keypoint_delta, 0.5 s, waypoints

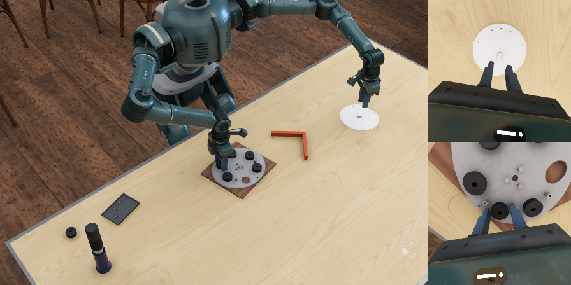R -8 1409 1299, 0 100 -1, 46 -1 -89, 42. L 552 1349 1557, 0 100 1, -23 -1 97, 26. Base. Camera 1432, -2 71 71, 100 2 0

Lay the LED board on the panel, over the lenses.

R494467494 L498535501502500489498499507 B500500500
